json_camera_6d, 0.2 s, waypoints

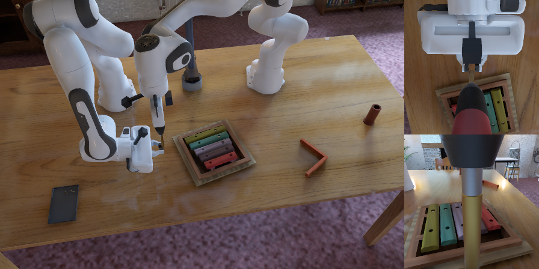R -159 51 1295, 98 -3 22, 16 76 -63, 16. L -149 -72 1150, 0 64 77, -16 -76 63, 35. Camera 1137, 0 -64 -77
{"right": {"position": [-0.159, 0.051, 1.295], "rotation": [0.146, -0.650, -0.746, 0.160, 0.760, -0.630], "gripper": 0.016}, "left": {"position": [-0.149, -0.072, 1.150], "rotation": [-0.986, 0.129, -0.103, -0.165, -0.757, 0.632], "gripper": 0.035}}

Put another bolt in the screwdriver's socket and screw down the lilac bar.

{"right": {"position": [-0.160, 0.051, 1.296], "rotation": [0.145, -0.650, -0.746, 0.160, 0.760, -0.630], "gripper": 0.016}, "left": {"position": [-0.149, -0.074, 1.148], "rotation": [-0.986, 0.128, -0.104, -0.165, -0.758, 0.632], "gripper": 0.025}}
